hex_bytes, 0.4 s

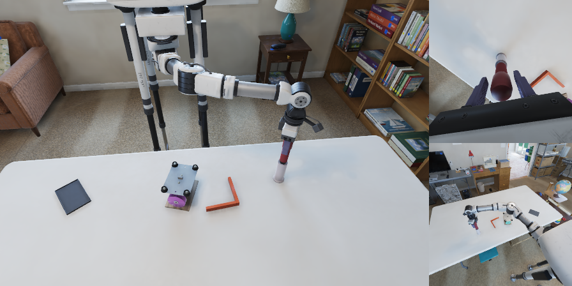R 269 654 674, 1 100 0, -44 1 -90, 56. Base. Camera 851, -1 69 73, 100 1 0

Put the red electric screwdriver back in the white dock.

8097F956C8008008007E0800800800
